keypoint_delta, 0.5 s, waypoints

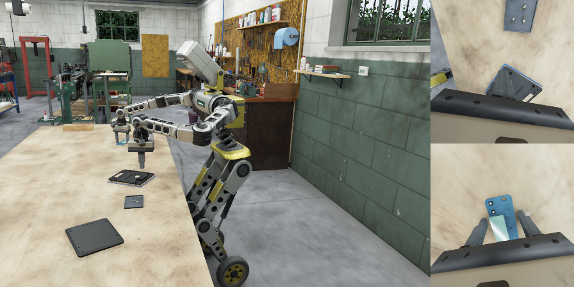R -624 623 2158, 0 100 0, -98 0 20, 66. L -326 522 1417, 0 100 0, -100 0 -5, 0. Base. Camera 1395, 1 28 96, 100 -2 0

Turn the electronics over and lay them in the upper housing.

R500492500478499504523499494 L500500500495500500504500500 B500500500
